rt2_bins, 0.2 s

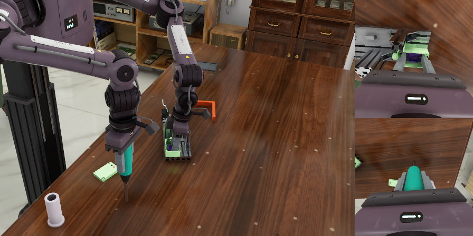R 457 -301 210, 0 0 -100, -2 -100 0, 36. L 482 27 50, -14 -6 -99, 41 -91 0, 41. Base. Camera 842 -1000 873, -27 79 -54, 94 35 4

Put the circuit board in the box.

0 128 128 128 128 128 128 194 128 128 128 128 128 128 143 128 128 128
